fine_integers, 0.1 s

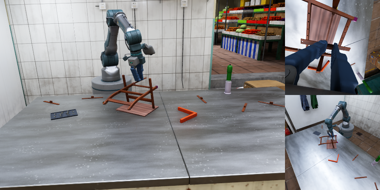R 577 233 190, -18 12 -98, -80 56 22, 17. Base. Camera 1906 202 534, -95 3 -32, 4 100 -3
57705,23270,18954,14052,-26805,-2949,1671,0,0,0

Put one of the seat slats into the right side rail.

57706,23298,16926,14053,-26828,-2948,1152,0,0,0
